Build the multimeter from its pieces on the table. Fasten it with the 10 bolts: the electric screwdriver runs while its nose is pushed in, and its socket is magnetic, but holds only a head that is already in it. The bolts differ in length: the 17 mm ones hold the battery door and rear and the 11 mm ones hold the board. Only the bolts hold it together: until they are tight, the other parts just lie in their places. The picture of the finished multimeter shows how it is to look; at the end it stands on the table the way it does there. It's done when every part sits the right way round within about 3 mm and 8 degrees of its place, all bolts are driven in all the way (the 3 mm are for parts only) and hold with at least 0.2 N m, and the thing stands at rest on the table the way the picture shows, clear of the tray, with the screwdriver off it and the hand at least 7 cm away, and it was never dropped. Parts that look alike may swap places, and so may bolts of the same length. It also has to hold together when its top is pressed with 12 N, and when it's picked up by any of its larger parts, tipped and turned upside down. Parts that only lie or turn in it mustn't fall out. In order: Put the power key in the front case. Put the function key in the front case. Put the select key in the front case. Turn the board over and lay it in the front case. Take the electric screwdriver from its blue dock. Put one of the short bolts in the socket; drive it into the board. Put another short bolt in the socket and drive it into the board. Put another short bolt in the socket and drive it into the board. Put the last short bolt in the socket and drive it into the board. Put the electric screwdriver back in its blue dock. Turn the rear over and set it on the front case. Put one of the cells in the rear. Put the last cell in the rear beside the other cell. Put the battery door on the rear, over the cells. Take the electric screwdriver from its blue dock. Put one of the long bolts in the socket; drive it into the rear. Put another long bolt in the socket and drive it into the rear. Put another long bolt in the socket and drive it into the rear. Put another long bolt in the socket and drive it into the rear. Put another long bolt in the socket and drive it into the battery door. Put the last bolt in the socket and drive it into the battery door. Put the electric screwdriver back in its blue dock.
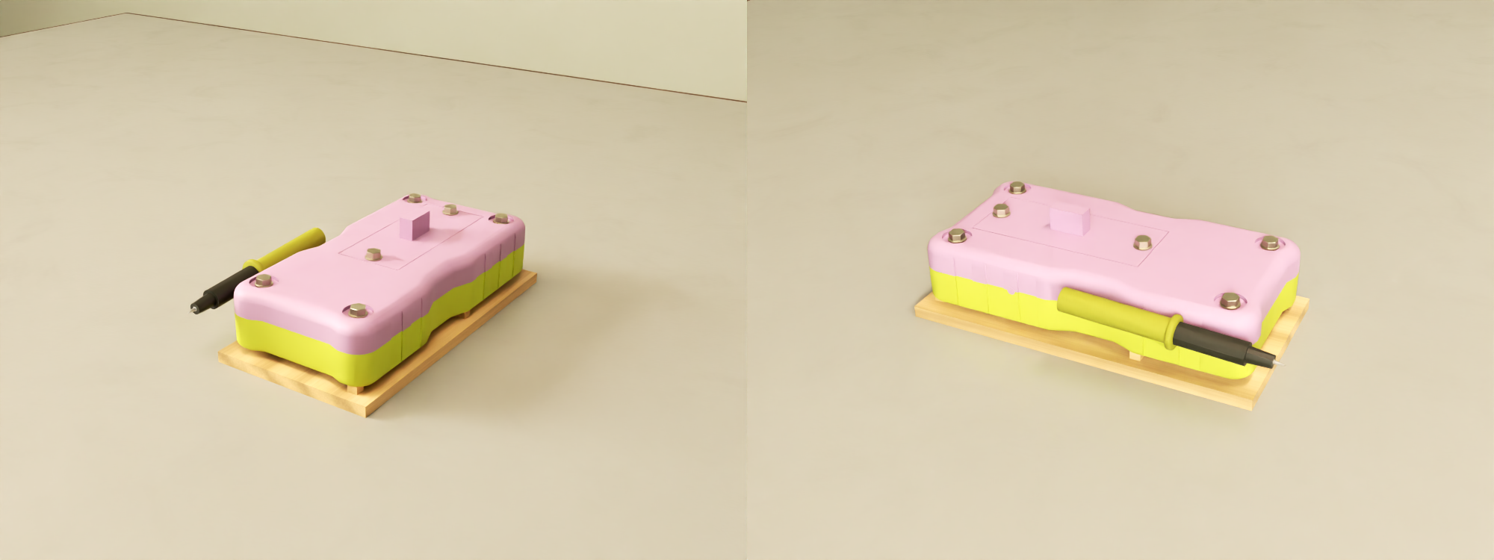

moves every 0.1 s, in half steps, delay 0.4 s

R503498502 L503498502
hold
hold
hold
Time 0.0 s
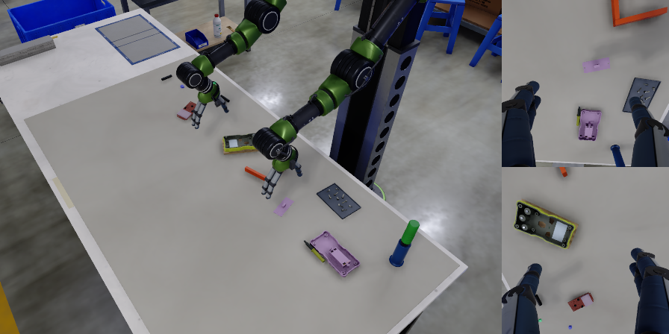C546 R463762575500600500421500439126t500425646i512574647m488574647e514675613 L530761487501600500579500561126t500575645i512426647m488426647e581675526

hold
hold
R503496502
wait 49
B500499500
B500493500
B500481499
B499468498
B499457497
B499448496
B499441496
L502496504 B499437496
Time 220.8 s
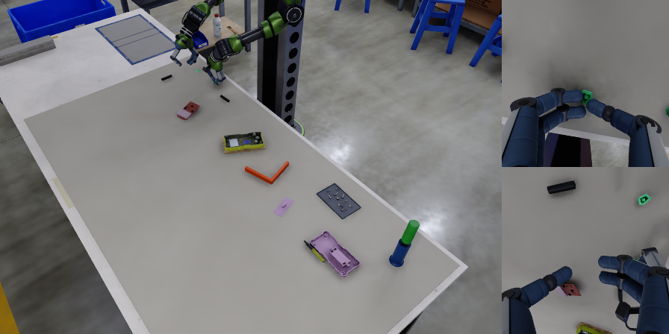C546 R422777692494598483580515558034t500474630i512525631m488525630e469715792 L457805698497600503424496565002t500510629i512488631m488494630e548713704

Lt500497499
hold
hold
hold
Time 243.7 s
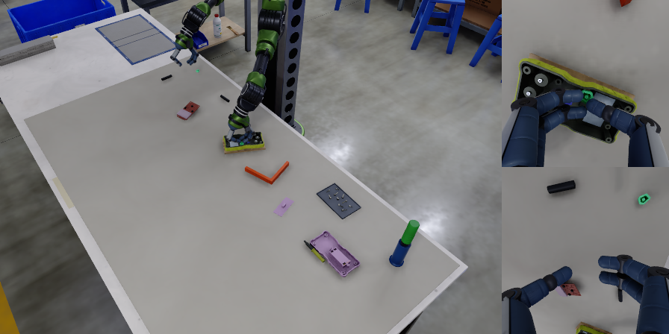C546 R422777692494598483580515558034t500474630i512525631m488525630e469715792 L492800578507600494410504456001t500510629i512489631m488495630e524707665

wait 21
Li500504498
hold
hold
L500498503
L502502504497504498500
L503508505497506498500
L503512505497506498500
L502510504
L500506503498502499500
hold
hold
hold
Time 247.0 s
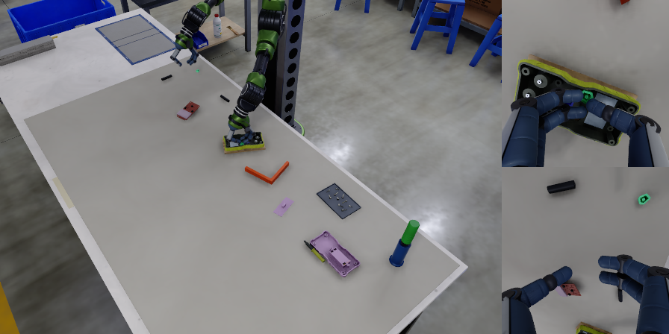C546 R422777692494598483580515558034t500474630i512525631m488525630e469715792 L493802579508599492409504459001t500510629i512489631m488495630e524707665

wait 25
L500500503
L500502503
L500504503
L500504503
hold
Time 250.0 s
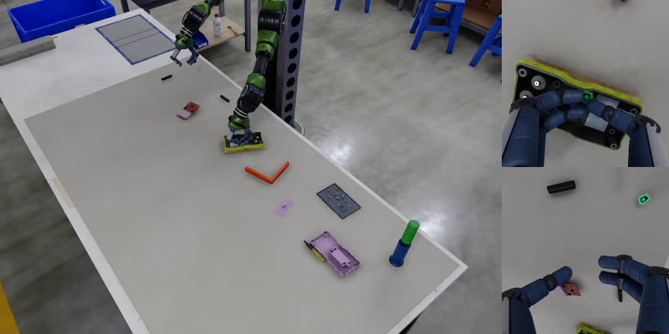C546 R422777692494598483580515558034t500474630i512525631m488525630e469715792 L493803579509599492409505459001t500510629i512489631m488495630e524707665

L500502503
hold
L500502503
hold
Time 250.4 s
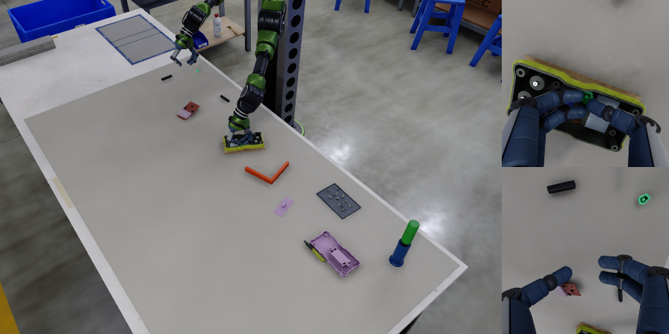C546 R422777692494598483580515558034t500474630i512525631m488525630e469715792 L493804579509599492409505459001t500510629i512489631m488495630e524707664

hold
L500500503
hold
hold
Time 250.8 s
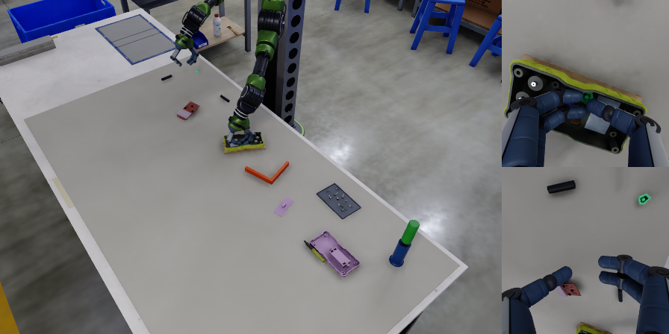C546 R422777692494598483580515558034t500474630i512525631m488525630e469715792 L492804579509599492409505459001t500510629i512488631m488495630e524707664

L500498503
hold
hold
hold
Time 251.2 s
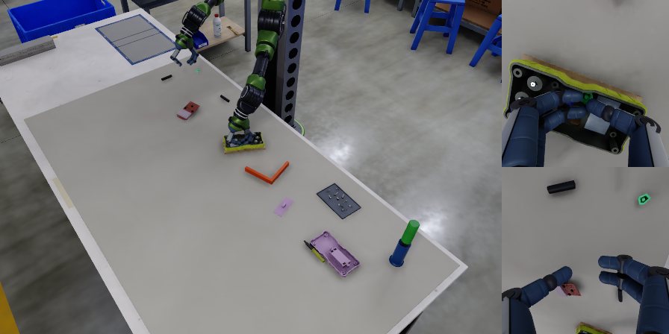C546 R422777692494598483580515558034t500474630i512525631m488525630e469715792 L492804579509599492409505459001t500510629i512488631m488495630e524707664

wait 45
Lt500498499i500504498
Lt500499500i500501500
Lt500501500i500499500m500499500
Lt500502500i500498500m500497500
Lt500504500i500496500m500496500
Lt500504500i500496500
Li500499500
Lt500503500i500501500m500499500
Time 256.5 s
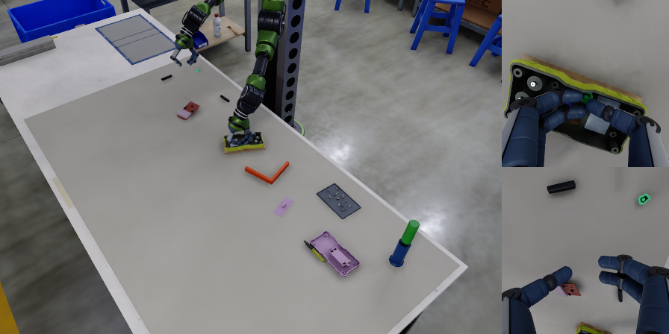C546 R422777692494598483580515558034t500474630i512525631m488525630e469715792 L492804579509599492409505459002t500510629i512488631m488494630e524707664

hold
Lt500502501
Lt500501501
hold
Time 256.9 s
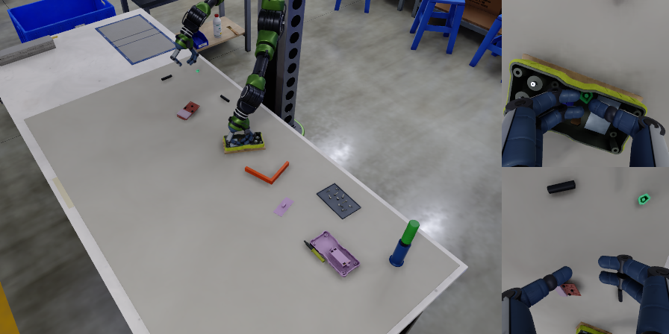C546 R422777692494598483580515558034t500474630i512525631m488525630e469715792 L492804579509599492409505459008t500513629i512485631m488491630e524707664

hold
L500496503t500500501
L500492503
L502484504
L502474501t500499500m500497500
L502466501m500496501
L499462502
L500464503
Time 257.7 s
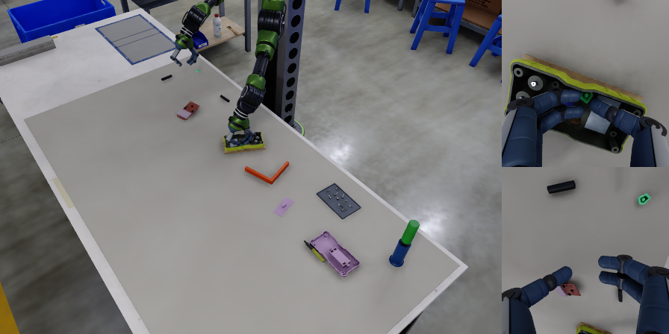C546 R422777692494598483580515558034t500474630i512525631m488525630e469715792 L492804579509599492409505459009t500515630i512486631m488491630e524707665

L499468502
L500478503t500501500i500501499m500499500
hold
hold
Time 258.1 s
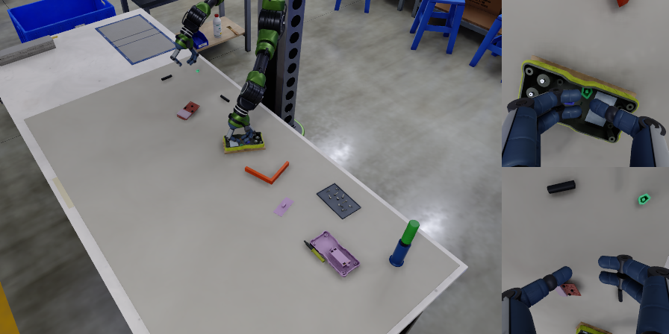C546 R422777692494598483580515558034t500474630i512525631m488525630e469715792 L493798579509599492409505459010t500514629i512486631m488488630e525708668

hold
hold
hold
hold
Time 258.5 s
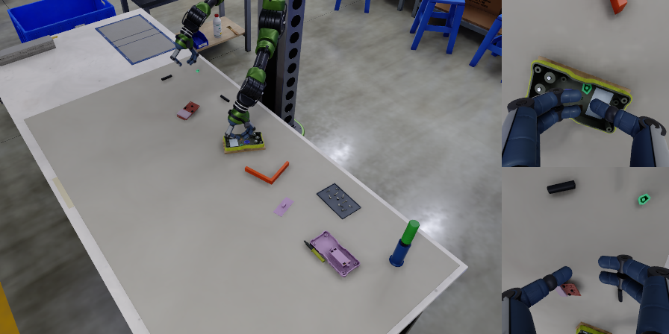C546 R422777692494598483580515558034t500474630i512525631m488525630e469715792 L493795579509599492409505459011t500515630i512487630m488487630e525709669

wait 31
R494498508500502500500 L500492503
R485498516500506500500 L498482506500502500500t500501500i500499500m500499500
R464498533500512500500 L491474521500510500500t500509500i500490500m500490500
R442498554500520500500 L480470545500520500500t500511500i500488500m500488500
R424498568499526502500 L469476575503532500500
R416500574499530502500 L461484599503542500500
R414500575499532502500 L455492612504548498500
R412500576500532500500 L450498619504552498500
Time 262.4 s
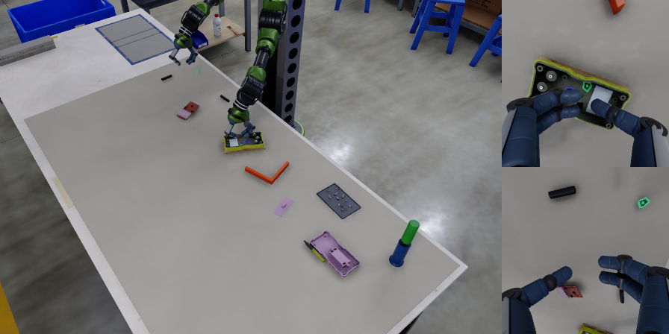C546 R417777697493598484583515554034t500474630i512525631m488525630e470714794 L491792582508599492407505464025t500522630i512480630m488480630e526710673

R412500576502532501500 L450504619504552498500
R412500573502532501500 L450508619504552501500
R413500572500532503500 L453508618504552501500
R417498570500530503500 L456506618504552501500
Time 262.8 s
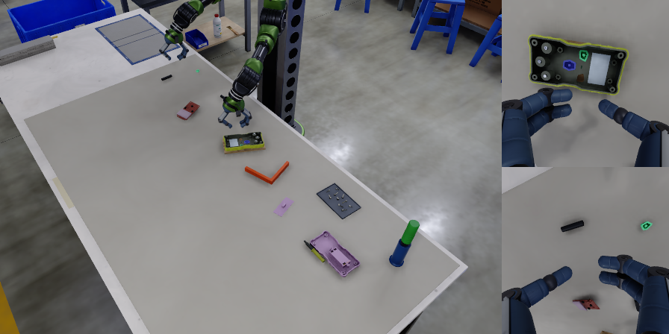C546 R404777708490598484591515539034t500474630i512525631m488525630e472714795 L485790597507599491401506486034t500526630i512475630m488475631e527713685

R432498564500524503500 L456504618506554499500
R452498549502518501500 L456504621506552499500
R471500531502512501500 L453504621506552499500
L453504621504552501500
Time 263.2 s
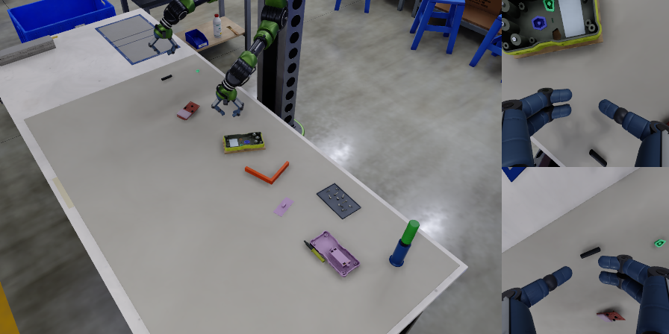C546 R388778721488598486596515521034t500474630i512525631m488525630e472714793 L476791618505599491402507518035t500526630i512475630m488475631e530714695

R496498505 L450504619504552501500
L447504619504552501500
L447506619504552498500
L449510620504554498500
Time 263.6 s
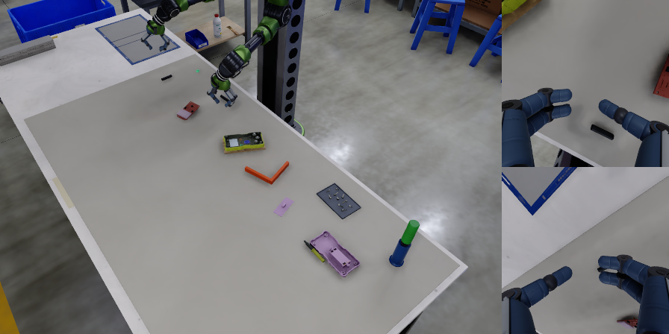C546 R379778729486598488598516511034t500474630i512525631m488525630e471715792 L467792641503600492414507551035t500526630i512475630m488475631e534715701

L452510620506552499500
L453506621506552499500
L455502625506552499500
L457502626504552501500
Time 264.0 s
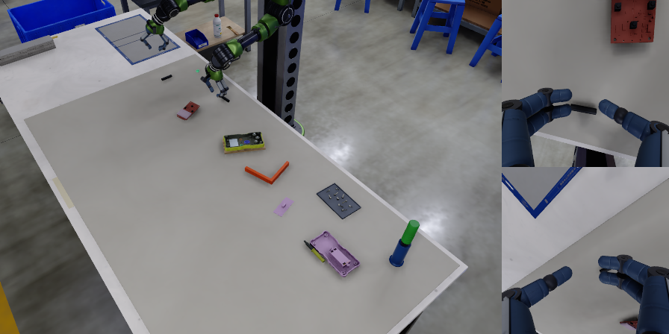C546 R379778729485598488598516511034t500474630i512525631m488525630e471715792 L459793659502600493432507573035t500526630i512475630m488475631e535715702

L455504625504552501500
L455506622506552499500
L452506623506552499500
L451502621506552499500
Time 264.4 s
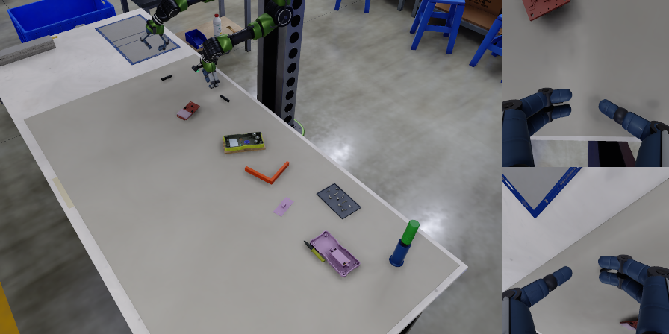C546 R379778729485598488598516511034t500474630i512525631m488525630e471715792 L451794681501600494458506591035t500526630i512475630m488475631e534715700

L449500620506552499500
L448498615506550499500
L456500595506544499500
L467500571504532501500
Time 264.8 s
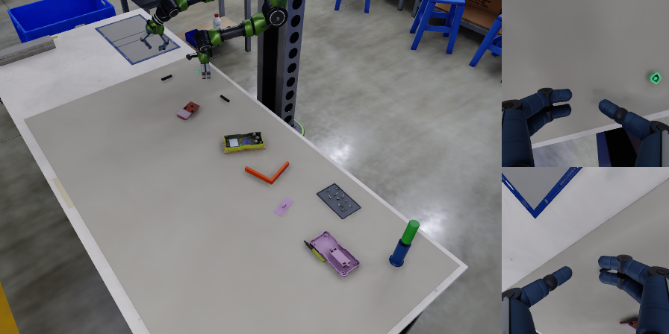C546 R379778729485598488598516511034t500474630i512525631m488525630e471715792 L443795702500600496489504599035t500526630i512475630m488475631e525714699

L481502544503520500500
L491500521
hold
hold
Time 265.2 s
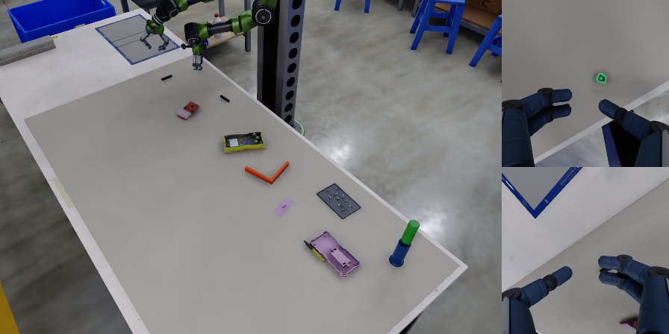C546 R379778729485598488598516511034t500474630i512525631m488525630e471715792 L435795721500600498518502598035t500526630i512475630m488475631e513712701

hold
hold
hold
hold
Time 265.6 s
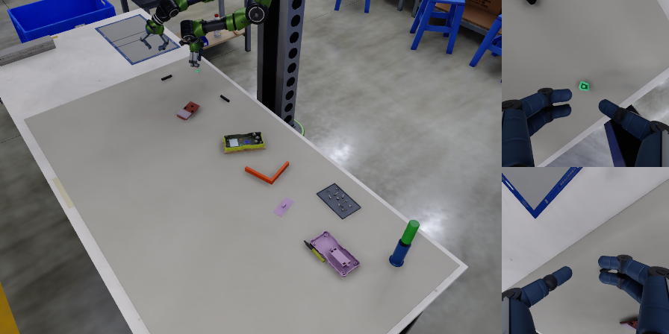C546 R379778729485598488598516511034t500474630i512525631m488525630e471715792 L433796725500600499524501597035t500526630i512475630m488475631e510712702

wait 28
R503500500498502499500t500505500i500495500m500496500 L503498500
R504500498494506498500m500495500 L506490492499498502500
R507500498488514493500t500505500i500495500m500495500 L512482481500496503500
R514504501475528486500t500502499i500498499m500499500 L525474459499488507500
R522506502466542478500t500506497i500496498m500496499 L538470436500480510500
R528510504460550474500t500501500i500499500m500499500 L551466413499472514500
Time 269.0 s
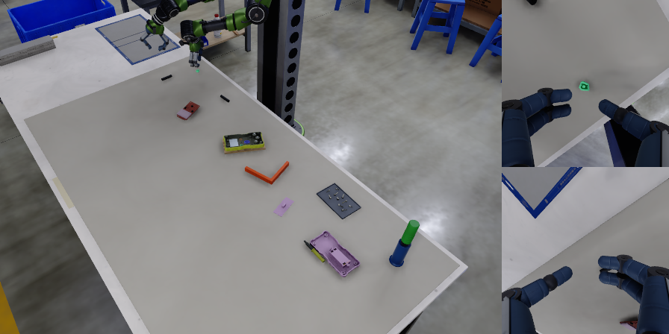C546 R379778729486598488598515510029t500476630i512523631m488523630e471715792 L433796725500600499524501597035t500526630i512475630m488475631e510712702

R532510502458554472500t500499501 L558464400498468516500
R532512502457556471500i500501501 L561466396496466518500
R532510502457558471500 L559470402496466518500
R530512503459560471500 L547476420497472513500
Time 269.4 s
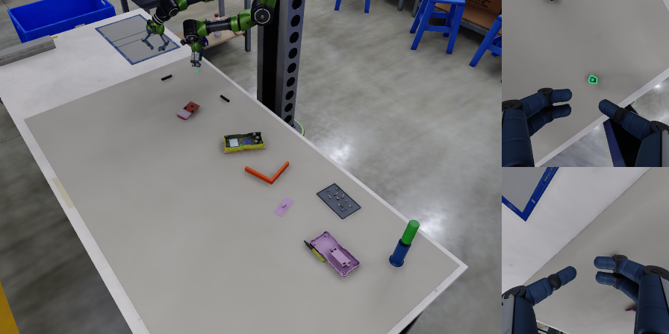C546 R381779728491596475599506491020t500482628i512518630m488519630e472714793 L437791717496600499516501599035t500526630i512475630m488475631e522714700

R530512503461560469500 L534484443497480510500
R529512502462560468500 L517492468
R530514503463560466500
R532512502465560467500 L502498497
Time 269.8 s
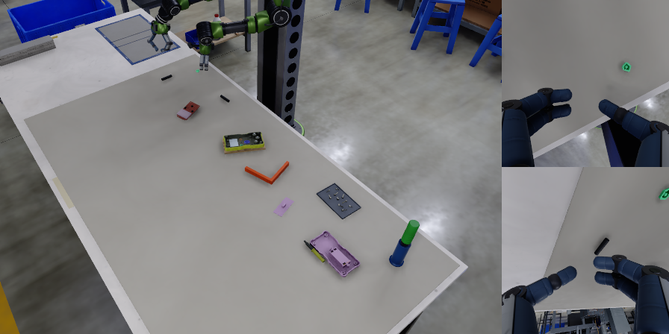C546 R387781728495588452590483459022t500480630i512519631m488519630e477714795 L447785699486599497495503600035t500526630i512475630m488475631e539714702

R534512502467560467500
R537510501469560465500
R537510501469562465500
R537512501470562464500
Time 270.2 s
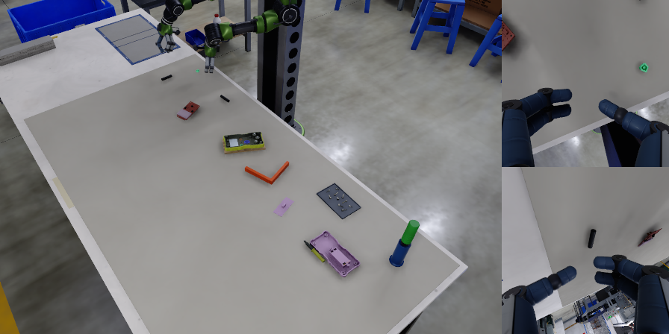C546 R392783728490576436565456438022t500480630i512519631m488519630e481713797 L450784693483598495489503599035t500526630i512475630m488475631e542714703

R537512501473562463500
R538512500475562460500
R540510498478562460500
R541512496479562458500
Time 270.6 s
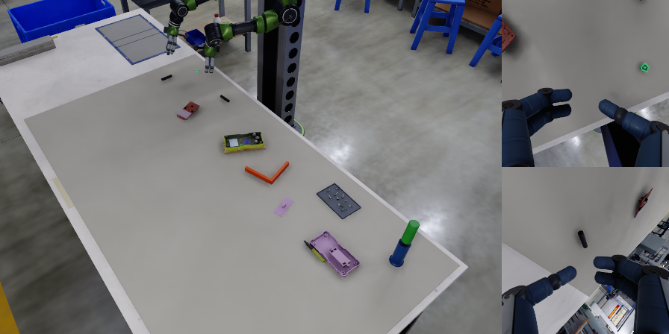C546 R398784728479566427528433431022t500480630i512519631m488519630e485712800 L450784693483598495489504599035t500526630i512475630m488475631e542714703

R541512496482562458500
R540512498485562458500
R540512498488562457500
R540514498489562456500
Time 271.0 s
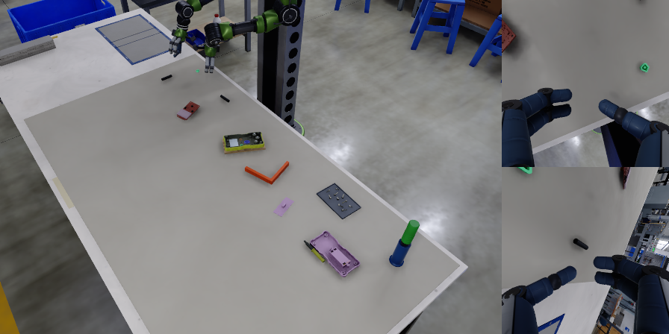C546 R405787727465561429480421442022t500480630i512519631m488519630e488711803 L450784693483598495489504599035t500526630i512475630m488475631e542714703

R541512496492562455500
R541512496495562455500
R541512496497560452500
R540512498500560452500
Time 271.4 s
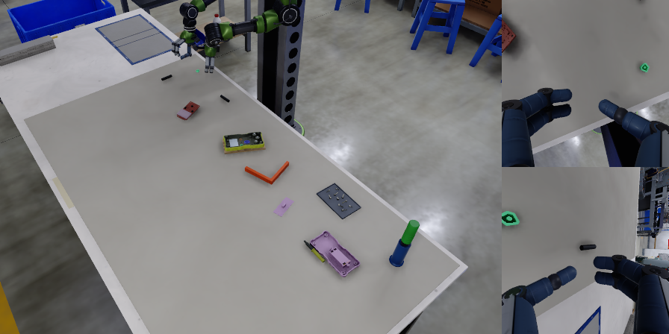C546 R410789727456565437446425460022t500480630i512519631m488519630e488711806 L450784693483598495489504599035t500526630i512475630m488475631e542714703

R540510498503560451500
R537510498507560452500
R535512497511558450500
R534510496512558449500
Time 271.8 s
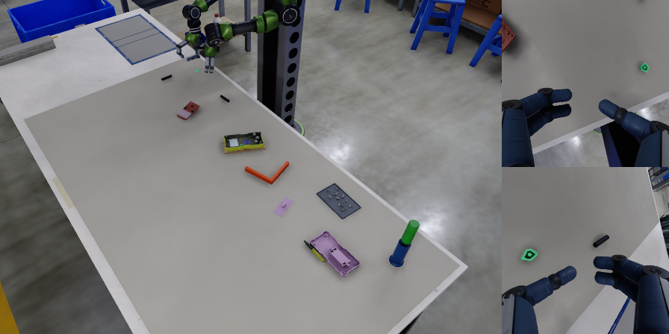C546 R417792727455575452418444489022t500480630i512519631m488519630e487711807 L450784693483598495489504599035t500526630i512475630m488475631e542714703

R534510496515558448500
R534510496517556450500
R534512499519554449500
R530514498519548454500
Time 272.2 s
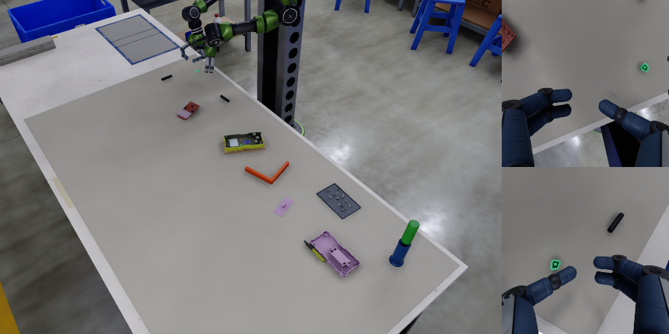C546 R424794727465589470407470519022t500480630i512519631m488519630e483712805 L450784693483598495489504599035t500526630i512475630m488475631e542714703

R526518500519542459500
R517520498512530471500
R511518499508518483500
hold
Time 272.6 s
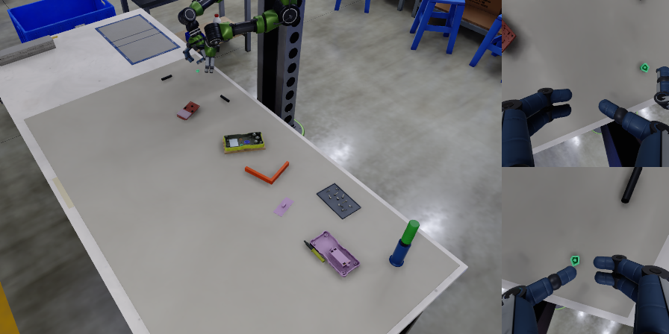C546 R430796726487599489413494549022t500480630i512519631m488519630e478714799 L450784693483598495489504599035t500526630i512475630m488475631e542714703

hold
hold
hold
hold
